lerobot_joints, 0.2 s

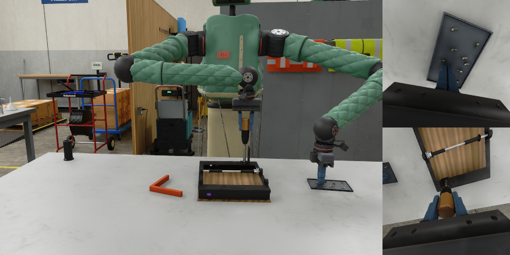R joints 76 26 -92 116 -106 88 -90, 604 56 203, 0 0 -100, 0 -100 0, 31. L joints 64 58 -94 104 69 -68 142, 687 347 15, 0 0 -100, 100 1 0, 2. Torso joints 777. Camera 1870 -38 475, -97 -10 -21, -10 99 0
{"right_j1.pos": 76.1, "right_j2.pos": 25.9, "right_j3.pos": -92.4, "right_j4.pos": 115.6, "right_j5.pos": -105.7, "right_j6.pos": 87.7, "right_j7.pos": -89.9, "right_grip.pos": 28, "left_j1.pos": 63.9, "left_j2.pos": 57.6, "left_j3.pos": -93.7, "left_j4.pos": 103.8, "left_j5.pos": 68.9, "left_j6.pos": -68.5, "left_j7.pos": 141.6, "left_grip.pos": 1, "t1.pos": 777.5}

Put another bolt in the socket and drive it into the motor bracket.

{"right_j1.pos": 76.4, "right_j2.pos": 26.0, "right_j3.pos": -92.1, "right_j4.pos": 115.8, "right_j5.pos": -105.3, "right_j6.pos": 87.9, "right_j7.pos": -89.8, "right_grip.pos": 19, "left_j1.pos": 64.1, "left_j2.pos": 57.8, "left_j3.pos": -93.6, "left_j4.pos": 104.3, "left_j5.pos": 69.0, "left_j6.pos": -68.9, "left_j7.pos": 141.8, "left_grip.pos": 0, "t1.pos": 777.6}
